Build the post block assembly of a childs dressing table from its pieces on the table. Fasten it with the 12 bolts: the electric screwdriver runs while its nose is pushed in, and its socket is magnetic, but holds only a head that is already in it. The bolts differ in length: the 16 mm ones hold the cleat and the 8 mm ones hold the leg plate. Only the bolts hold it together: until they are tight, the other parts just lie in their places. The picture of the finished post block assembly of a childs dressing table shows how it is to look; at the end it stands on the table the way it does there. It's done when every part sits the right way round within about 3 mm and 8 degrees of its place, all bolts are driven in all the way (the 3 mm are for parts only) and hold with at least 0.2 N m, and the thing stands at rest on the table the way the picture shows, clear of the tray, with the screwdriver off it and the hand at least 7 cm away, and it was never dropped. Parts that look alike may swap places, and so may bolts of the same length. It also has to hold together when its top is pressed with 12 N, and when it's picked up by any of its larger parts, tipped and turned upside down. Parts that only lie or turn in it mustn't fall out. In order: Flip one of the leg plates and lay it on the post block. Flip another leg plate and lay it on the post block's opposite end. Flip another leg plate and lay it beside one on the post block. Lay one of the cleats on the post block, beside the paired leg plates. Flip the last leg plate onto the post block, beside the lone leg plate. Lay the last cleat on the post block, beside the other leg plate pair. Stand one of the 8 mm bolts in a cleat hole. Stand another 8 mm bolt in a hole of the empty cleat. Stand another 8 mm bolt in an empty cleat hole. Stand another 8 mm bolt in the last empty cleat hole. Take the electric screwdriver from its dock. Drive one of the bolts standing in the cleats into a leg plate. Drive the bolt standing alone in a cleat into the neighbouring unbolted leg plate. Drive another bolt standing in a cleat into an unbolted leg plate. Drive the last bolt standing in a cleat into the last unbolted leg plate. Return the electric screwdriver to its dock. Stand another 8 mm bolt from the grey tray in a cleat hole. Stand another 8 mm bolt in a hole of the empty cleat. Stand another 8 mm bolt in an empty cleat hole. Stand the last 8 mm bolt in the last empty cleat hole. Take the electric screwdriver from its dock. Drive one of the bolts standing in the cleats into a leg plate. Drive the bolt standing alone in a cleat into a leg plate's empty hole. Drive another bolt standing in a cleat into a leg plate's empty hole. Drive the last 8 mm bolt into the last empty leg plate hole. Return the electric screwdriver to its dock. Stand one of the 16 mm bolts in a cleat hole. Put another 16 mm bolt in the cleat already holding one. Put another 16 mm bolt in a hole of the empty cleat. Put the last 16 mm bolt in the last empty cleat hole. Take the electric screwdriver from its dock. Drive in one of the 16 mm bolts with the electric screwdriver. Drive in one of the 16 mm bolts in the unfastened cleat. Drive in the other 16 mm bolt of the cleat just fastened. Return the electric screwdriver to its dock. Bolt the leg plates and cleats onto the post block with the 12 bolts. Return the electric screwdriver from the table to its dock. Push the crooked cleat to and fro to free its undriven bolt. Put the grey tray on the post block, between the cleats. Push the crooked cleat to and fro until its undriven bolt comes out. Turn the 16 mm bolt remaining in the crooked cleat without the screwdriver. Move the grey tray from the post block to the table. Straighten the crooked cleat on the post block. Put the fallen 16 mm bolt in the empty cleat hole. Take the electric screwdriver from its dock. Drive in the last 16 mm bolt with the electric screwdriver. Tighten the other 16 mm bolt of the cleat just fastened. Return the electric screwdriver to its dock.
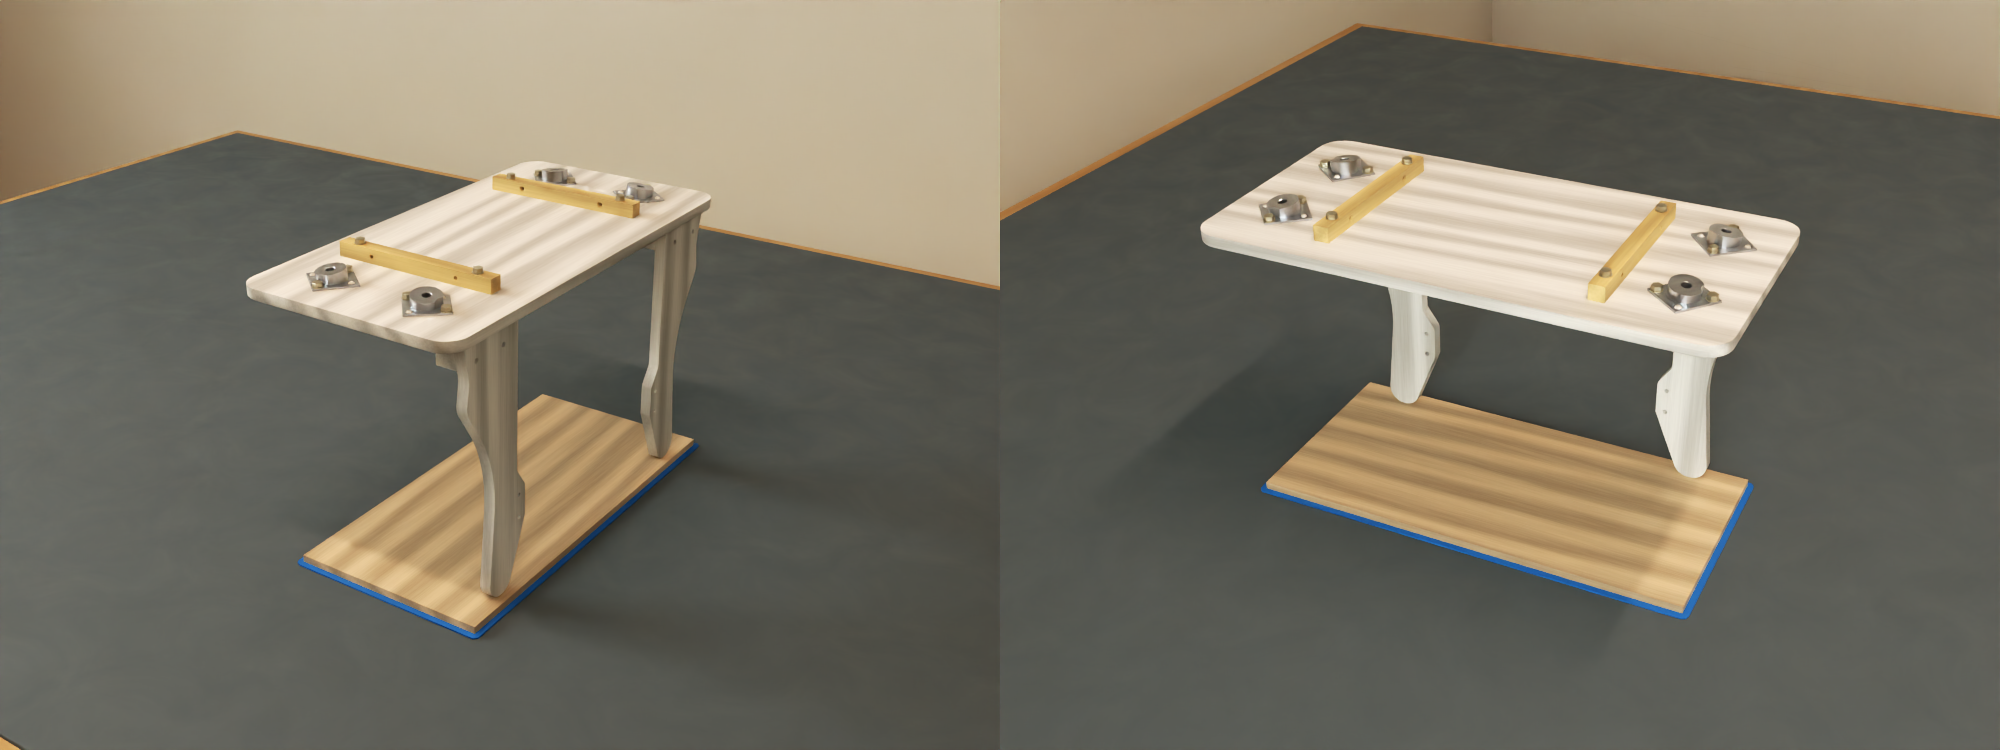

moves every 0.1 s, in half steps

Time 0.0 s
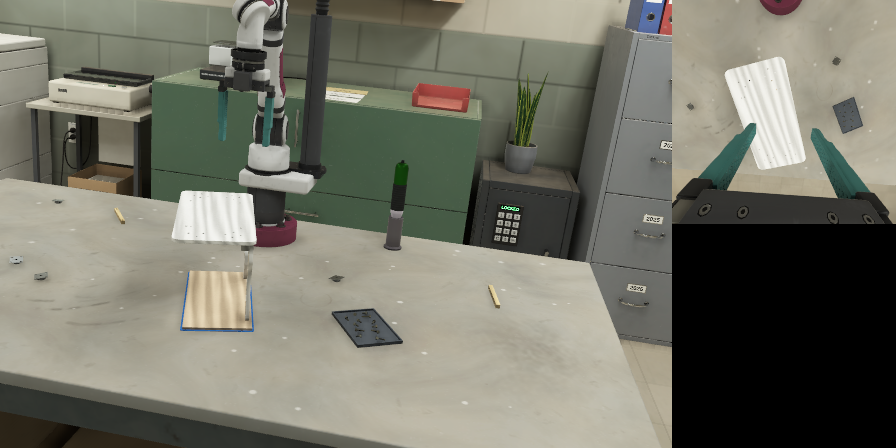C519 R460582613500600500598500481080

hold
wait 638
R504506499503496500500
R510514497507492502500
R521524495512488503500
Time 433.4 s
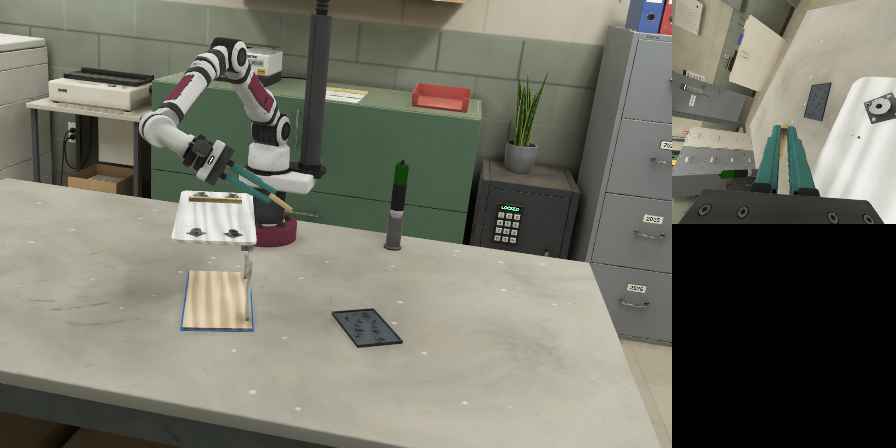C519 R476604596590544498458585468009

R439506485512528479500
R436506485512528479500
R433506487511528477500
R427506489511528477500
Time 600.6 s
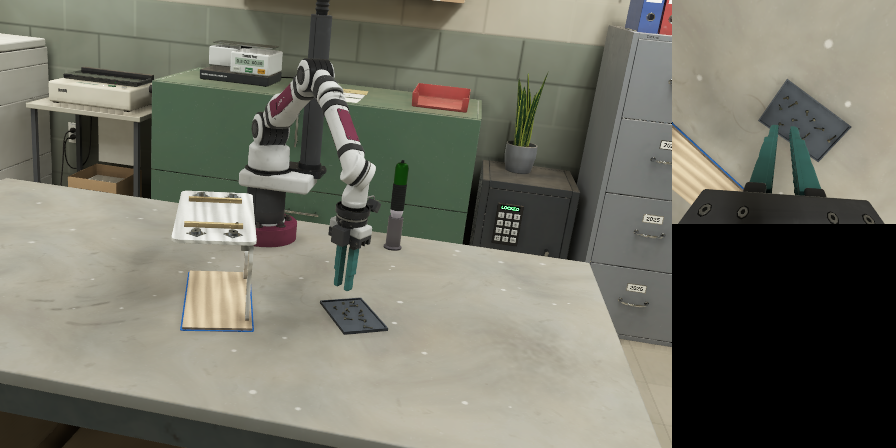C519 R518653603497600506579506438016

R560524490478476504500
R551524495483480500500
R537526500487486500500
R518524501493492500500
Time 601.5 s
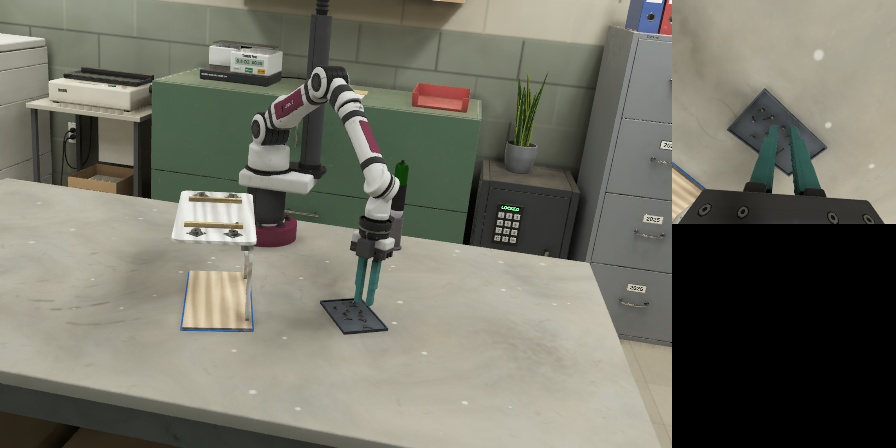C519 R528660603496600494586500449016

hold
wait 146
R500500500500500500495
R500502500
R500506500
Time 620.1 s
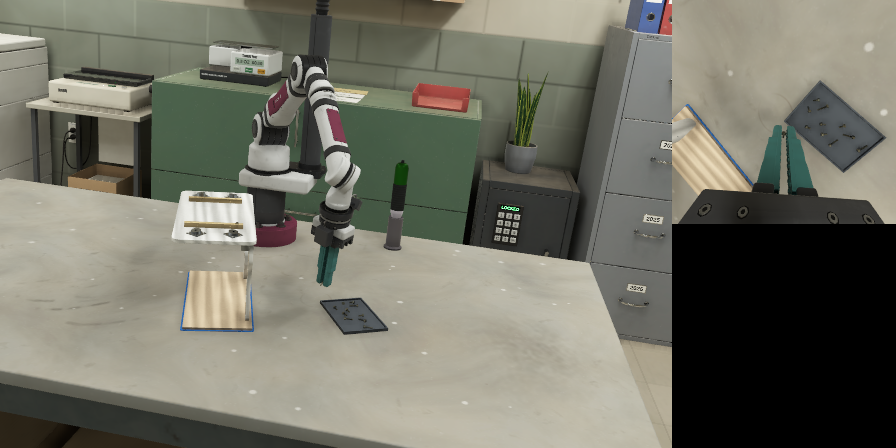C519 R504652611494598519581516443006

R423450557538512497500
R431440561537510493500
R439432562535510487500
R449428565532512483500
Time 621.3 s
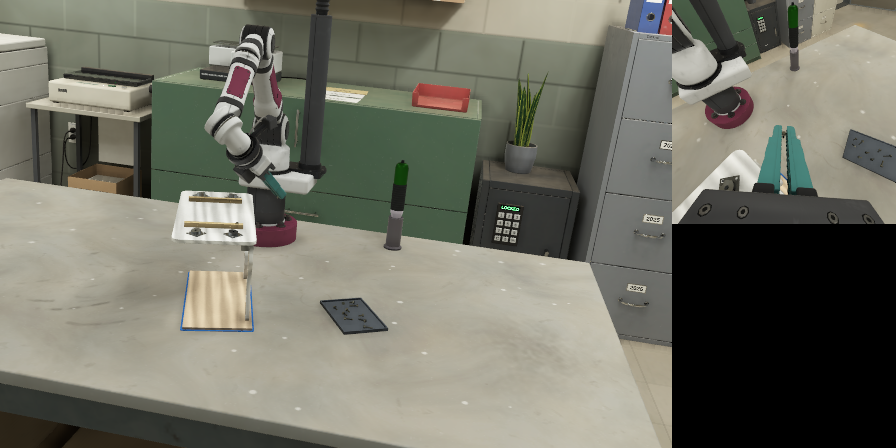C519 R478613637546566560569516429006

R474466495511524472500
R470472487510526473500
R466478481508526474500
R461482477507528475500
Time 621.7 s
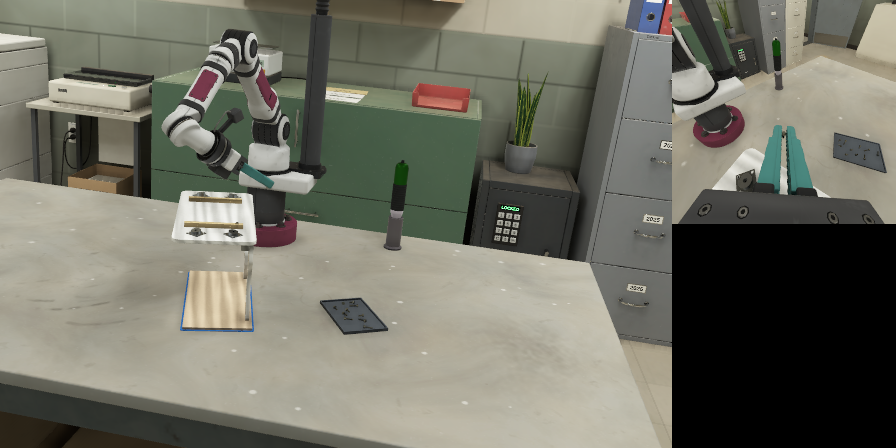C519 R473608634566553554558510419006

R455486476504528475500
R451492474501528477500
R451498474500528480500
R456508478500524483500
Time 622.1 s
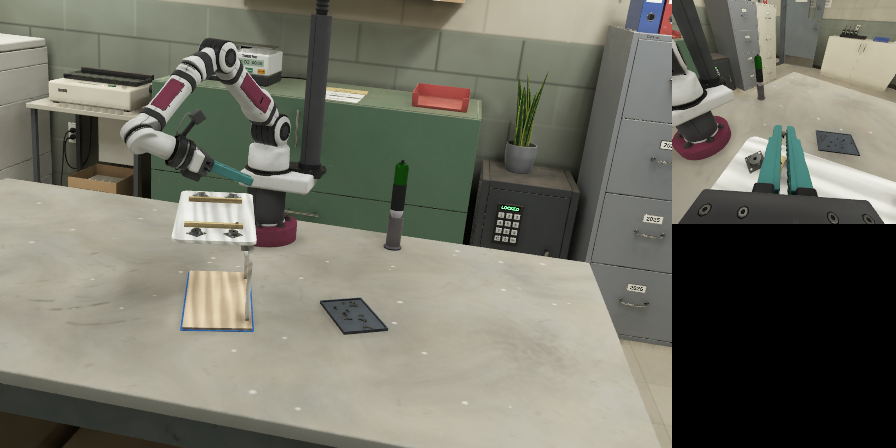C519 R463606629583539539542503409006

R465516483498518487500
R478522491500510493500
R489522496500504497500
R496518498500502500500
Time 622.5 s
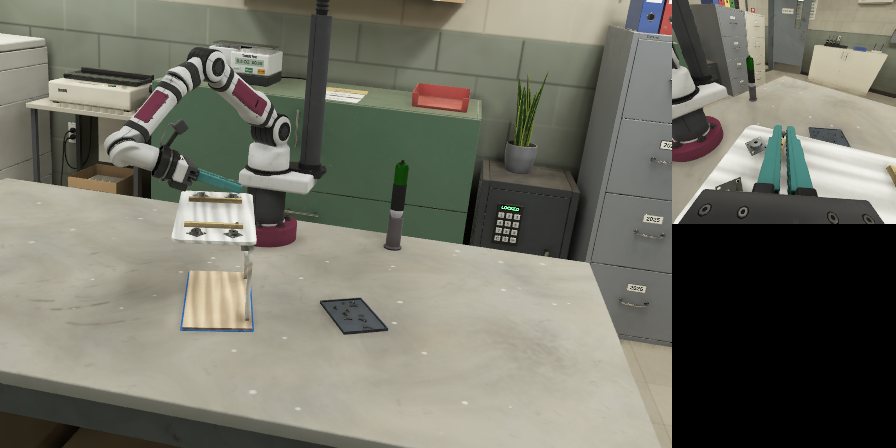C519 R458610626589533532534500406006

R500512500
hold
hold
hold
R500500500
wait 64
R498502501
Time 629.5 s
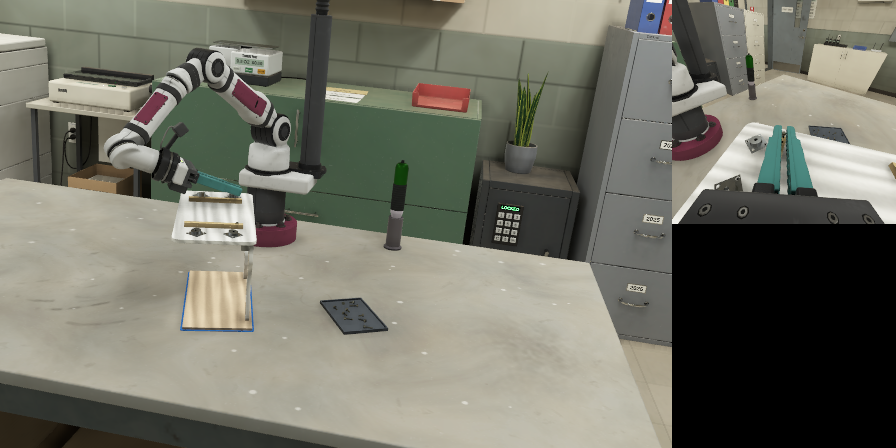C519 R458611626589534531533500406006

R497506500498500501500
R497508500
R497506500
R498506501
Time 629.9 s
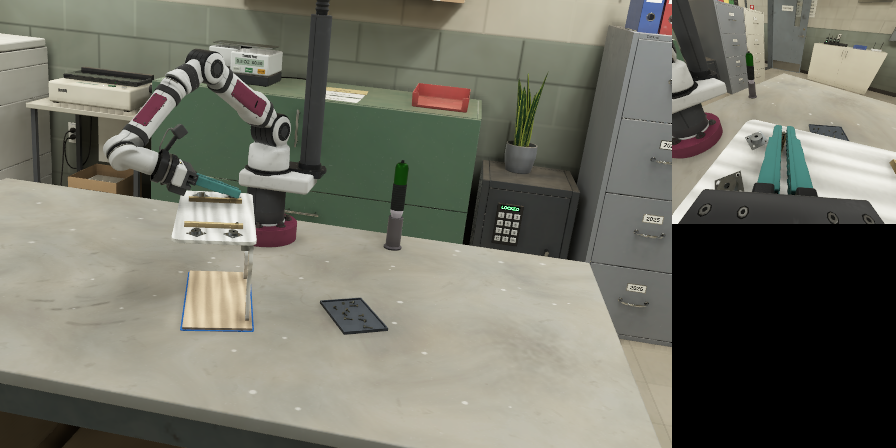C519 R457613626589534531533499406006

hold
R500504500
hold
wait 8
R500500500500500500514
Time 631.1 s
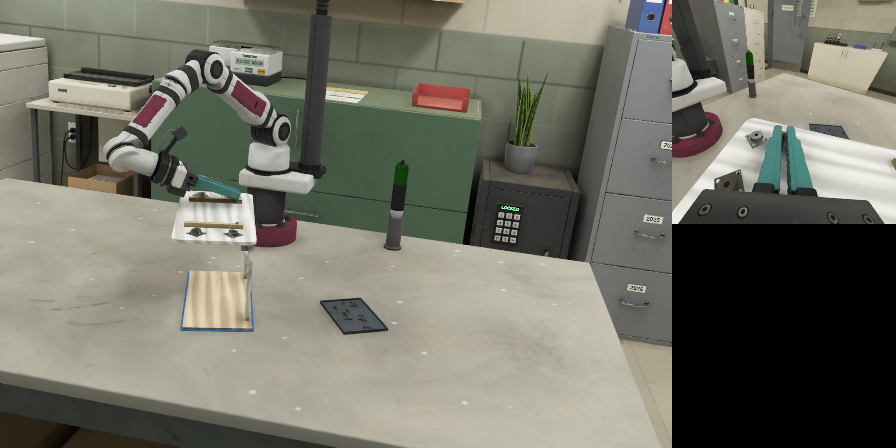C519 R457613626589534531533499406006

R500500500500500500507
hold
hold
hold
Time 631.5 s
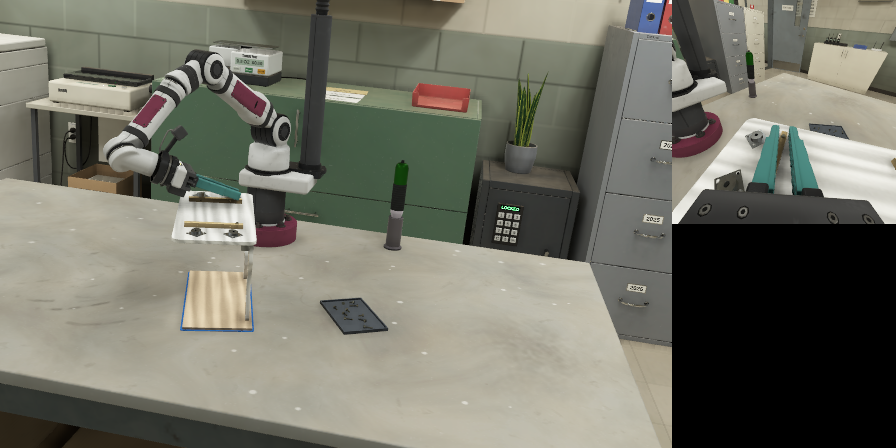C519 R457613626589534531533499406013

hold
hold
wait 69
R498496501
R497490500
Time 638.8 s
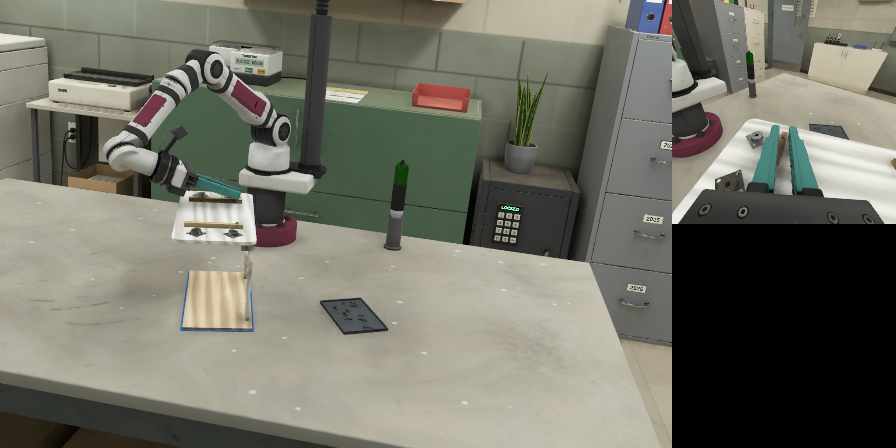C519 R457613626589534531533500406013

R494480499
R494468499500498500500
R502462503502494503500
R519460508506490505500
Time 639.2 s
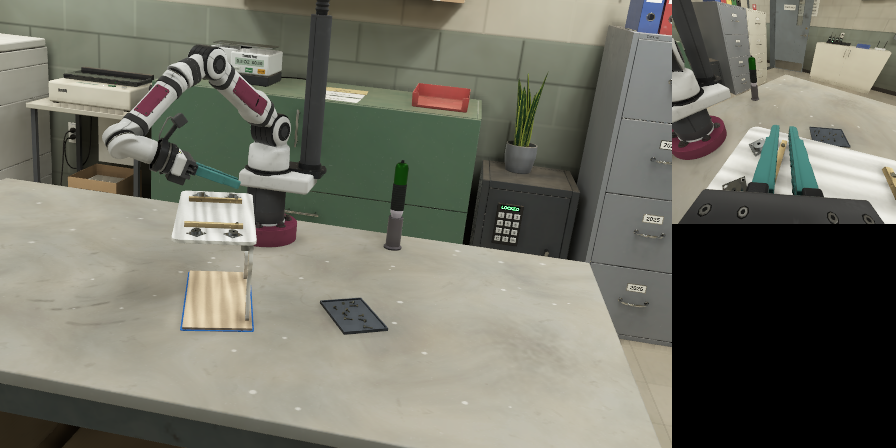C519 R457606627587536534536501407013

R536470515510486510500
R549482523514480515500
R555496527514476519500
R553510528513476525500
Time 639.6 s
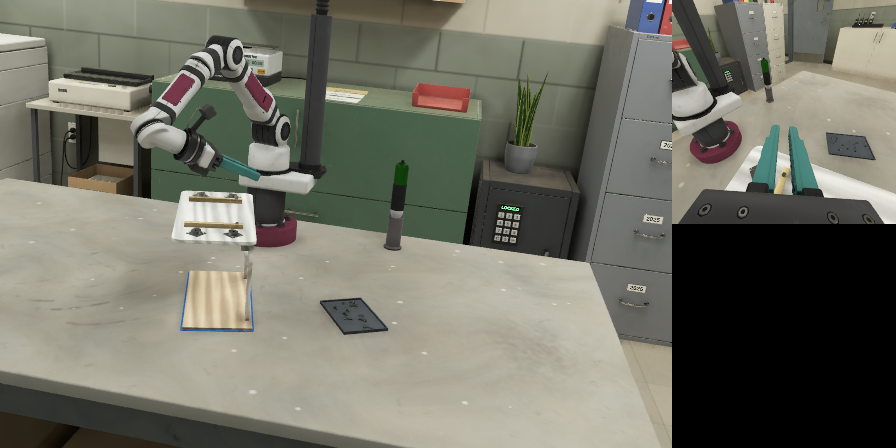C519 R466603631578541547546512412013

R545520524513478528500
R537524520511480529500
R532528513508482531500
R529532509505484534503
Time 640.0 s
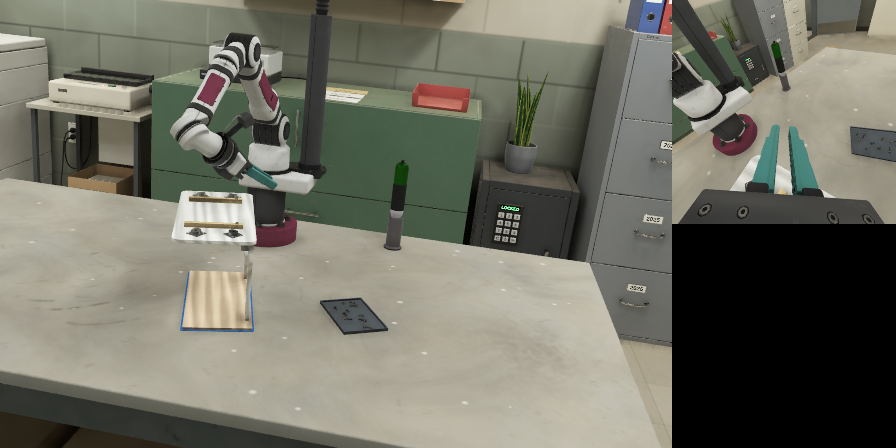C519 R475609635557553562554532422013

R525538504503486535500
R523542501502486536500
R522544493497488537500
R525544487493492538500
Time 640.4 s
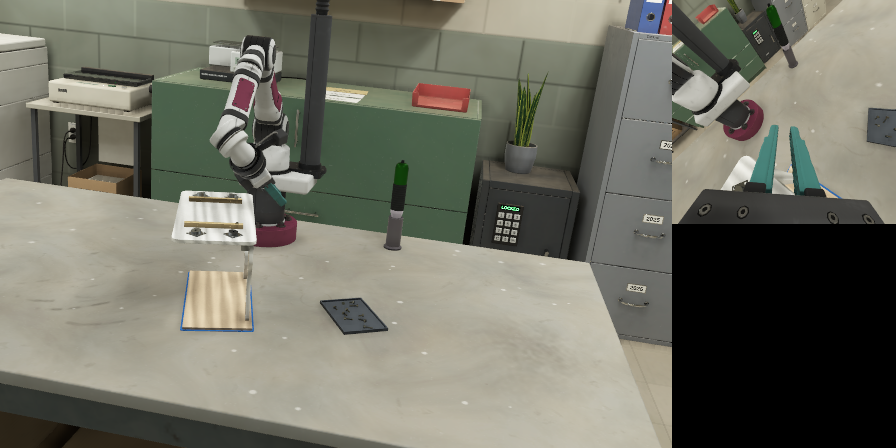C519 R480618635535565567551546428016

R525546479490494537500
R524548475487496537500
R526550468483498535500
R530552463481500534500
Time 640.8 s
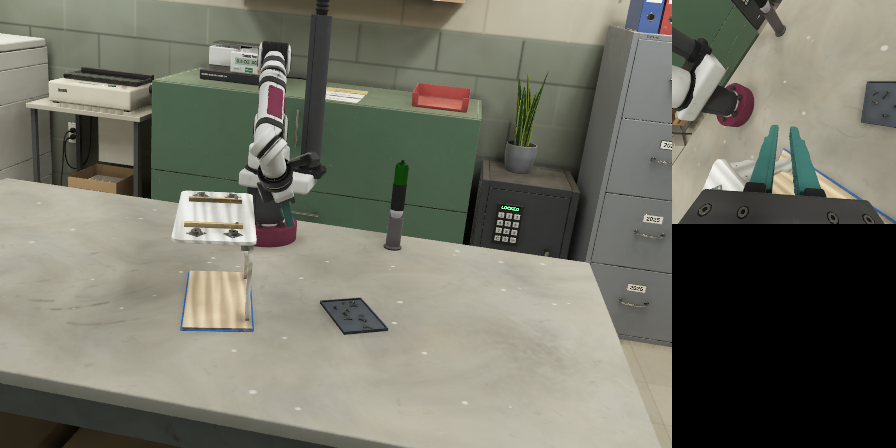C519 R485628629514578561541552425016

R533552458478502531500
R538552454474504529500
R545552447470506527500
R550552443469508523500
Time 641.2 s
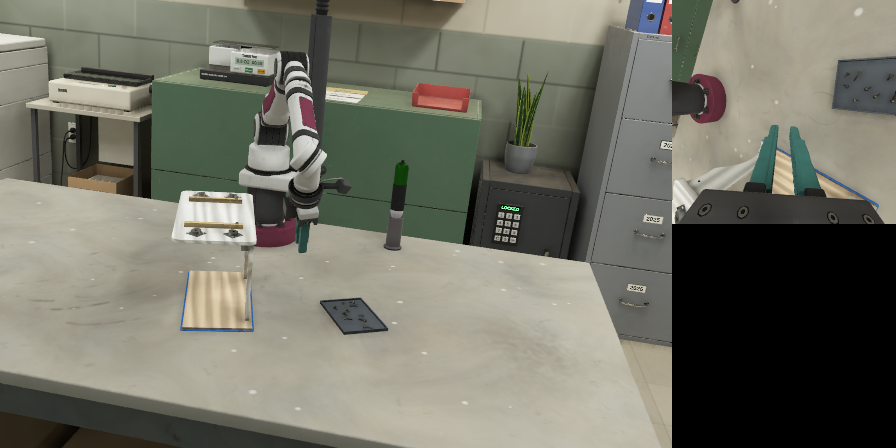C519 R494639619497589546528545415016

R559550442467508519500
R569546442465510516500
R576542441463512510500
R583540441462514506500
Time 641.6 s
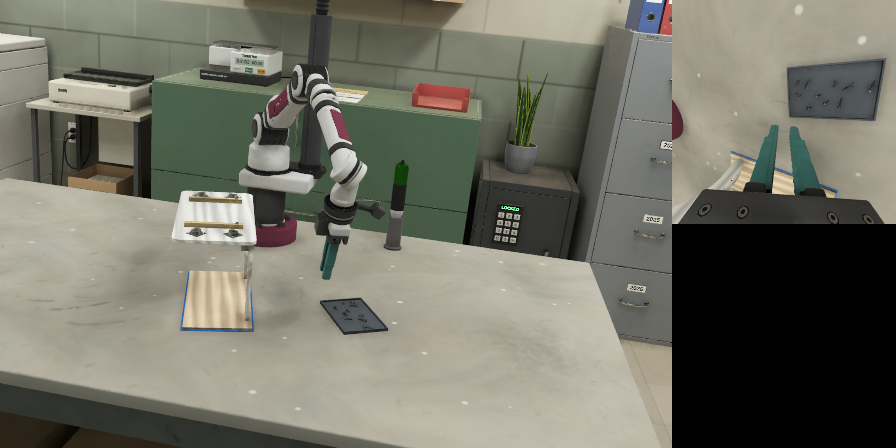C519 R509649607490597524518525405016

R587538446462512503500
R586536451464512499500
R574534462472510496500
R559532472478508494500
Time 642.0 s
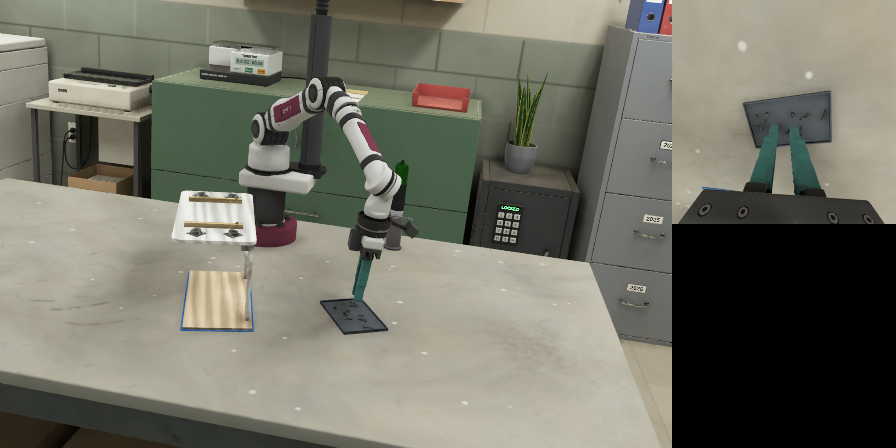C519 R525656599490599504510505401016

R535528484486504495500
R517520492492502496500
R505510496
hold
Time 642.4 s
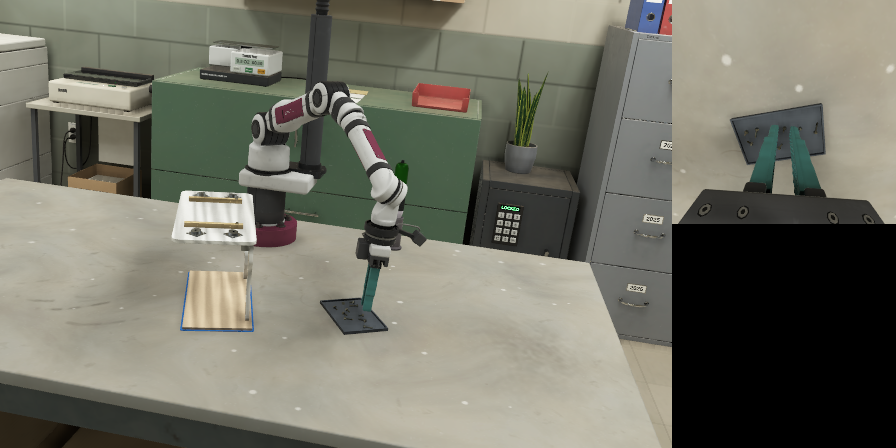C519 R529660597493600499508500400016

hold
hold
R500500500
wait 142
R500500500500500500494
R500502500500498500500
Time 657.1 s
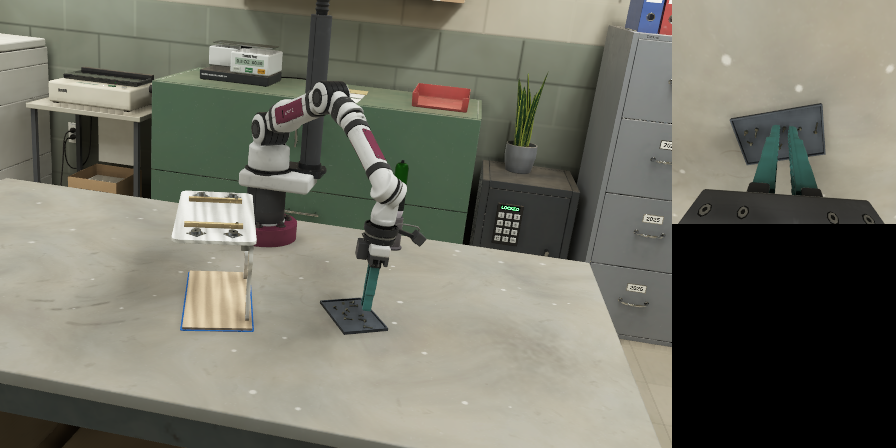C519 R529660597493600499508499400012

R499506498500492500500
R499512498500486500500
R500518500500482500500
R500520500500484500500
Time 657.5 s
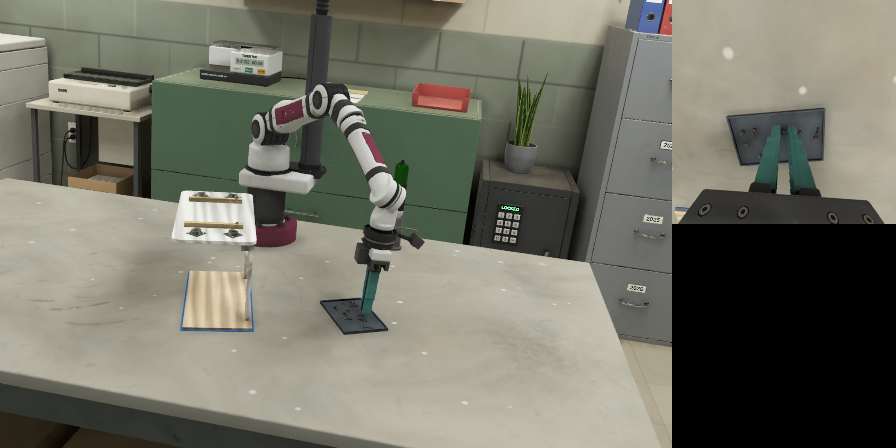C519 R529662597493600498517500401010

R500518500500488500500
R500512500500494500500
hold
R500502500
R500500500500500500490
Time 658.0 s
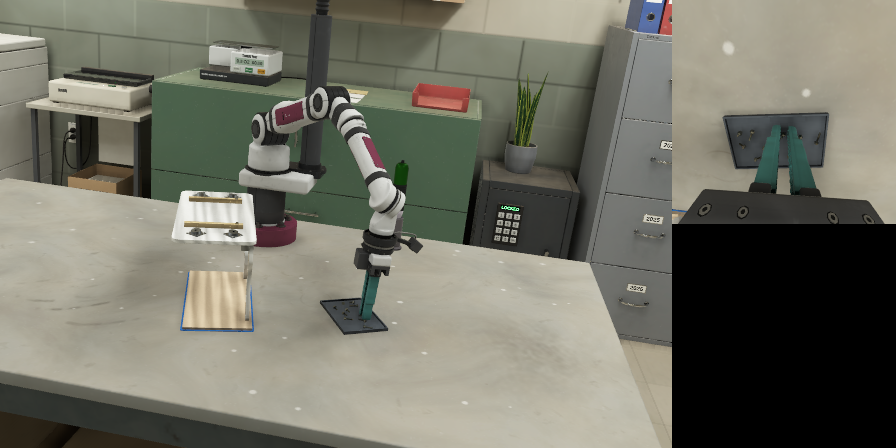C519 R529665597493600498523500403010

hold
hold
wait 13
R500498500
R500492500
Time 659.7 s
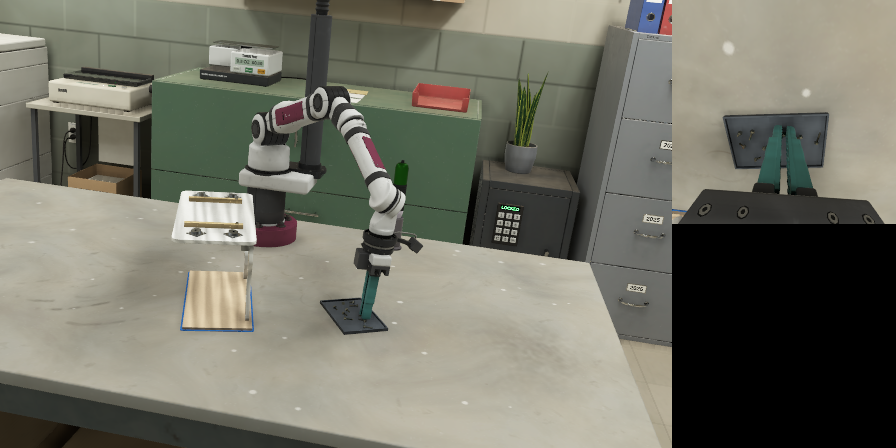C519 R529665597493600498523500403006

R494486499502500499500
R484478499503504498500
R471472501509508496500
R455466503515510494500
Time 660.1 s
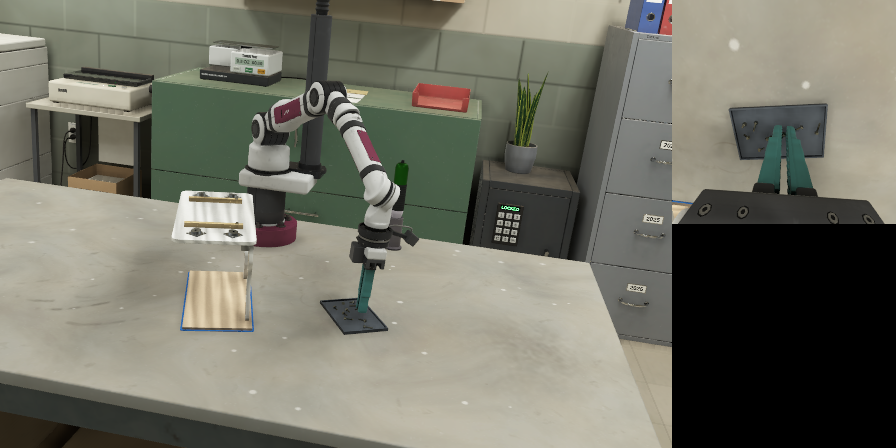C519 R526660597495600501520502402006

R444464505520514487500
R437462509522516483500
R437456512525516479500
R444450515522516476500
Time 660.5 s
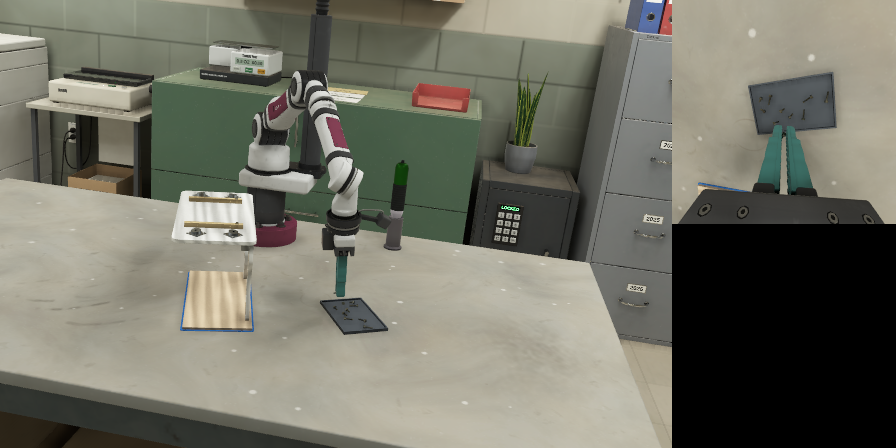C519 R515653598505599514512513402006

R452446516520516473500
R458440514516514471500
R463434510513512468500
R469432508509512466500
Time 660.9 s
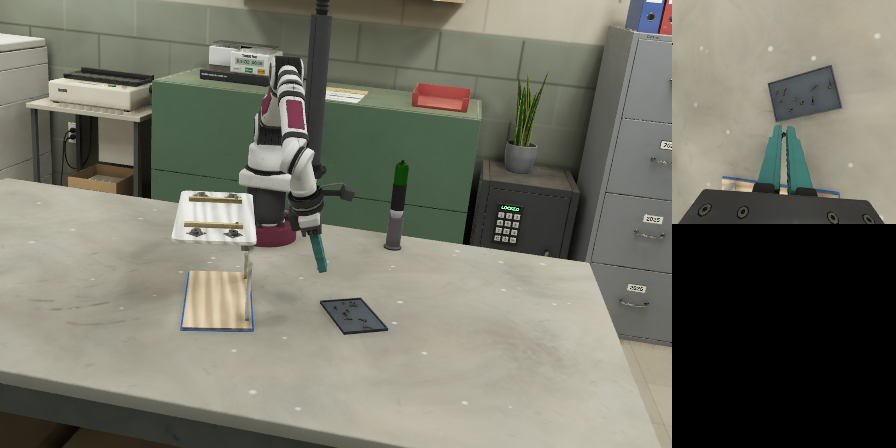C519 R504640601530592524504524403006

R471432504507512465500
R469432498504512465500
R466434491499512466500
R464436485498514467500
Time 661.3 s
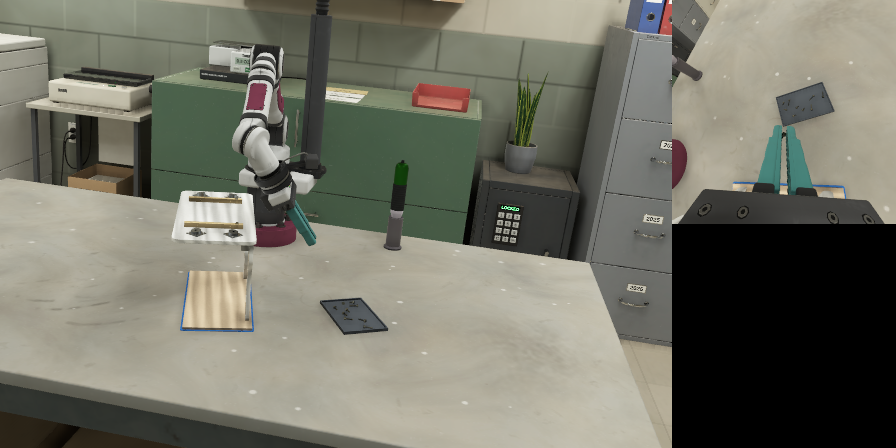C519 R498625601554581523502526403006

R456440481495514466500
R448448477492516469500
R440454472489518468500
R432460468487520470500
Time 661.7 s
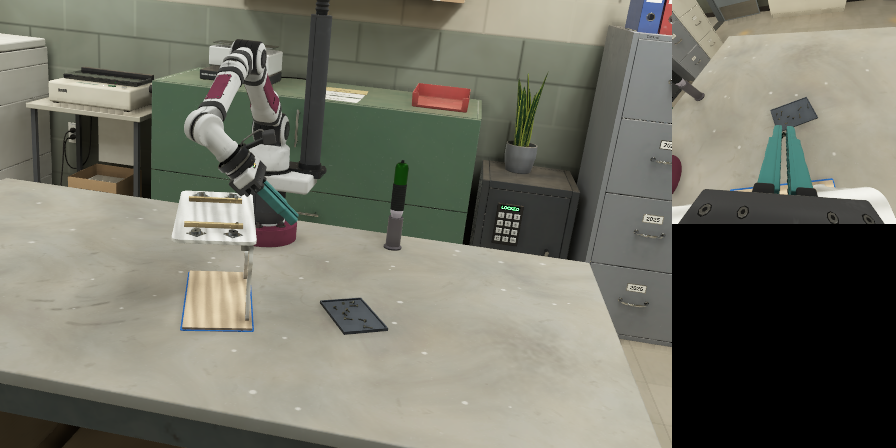C519 R487614596573567511496521402006

R422468466487520472500
R417474465487520475500
R411478467483522478500
R403482467482524479500
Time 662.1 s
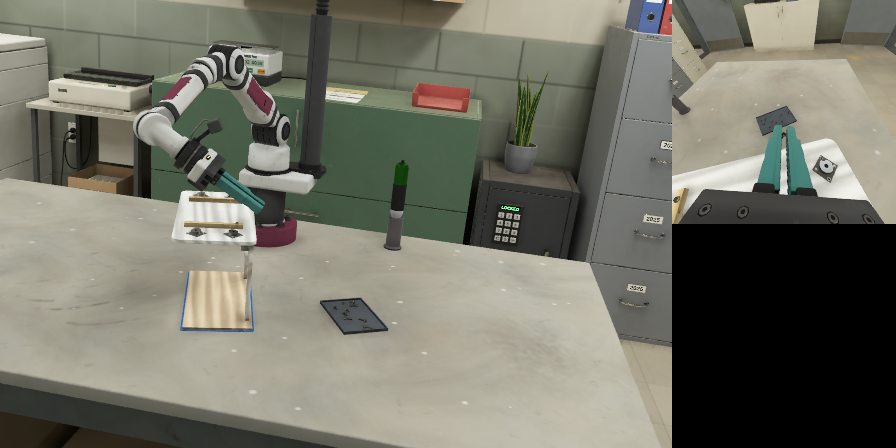C519 R470608589585552493485513402006

R399488471481524482500
R399490475482522483500
R408496481483520488500
R425508486486516491500
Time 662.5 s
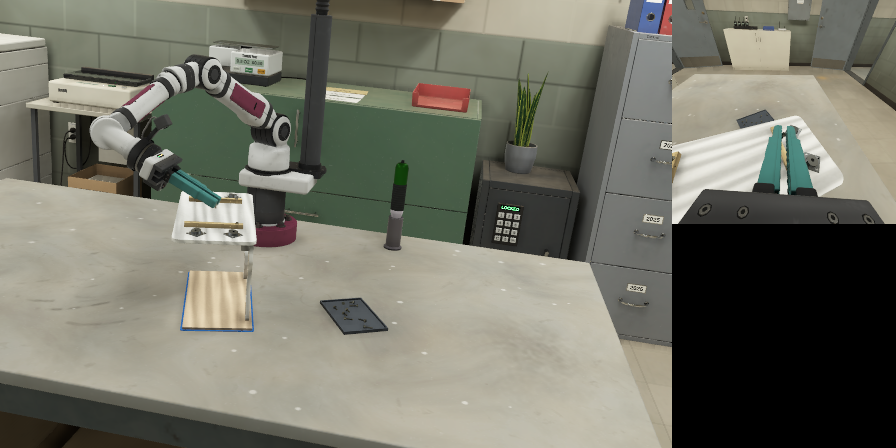C519 R452605584588541476472505404006

R444518492490512493500
R466526495495508496500
R483524498497504500500
R493518500
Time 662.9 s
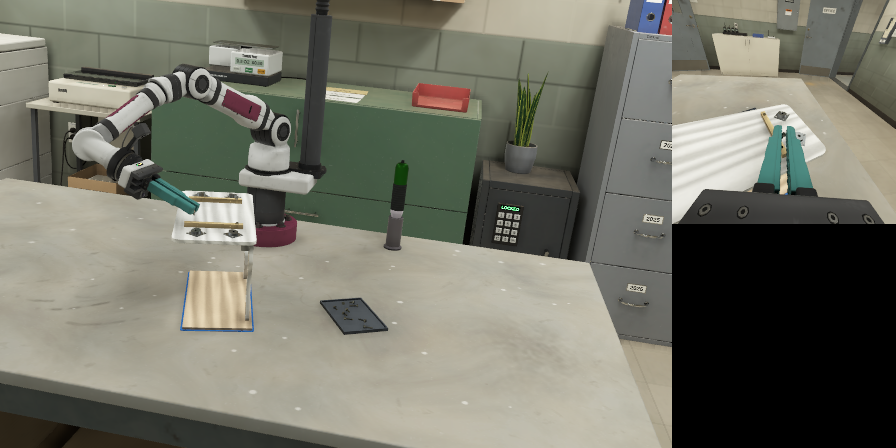C519 R442610582588535467465500406006

R498512501
R500508500
R500502500
hold
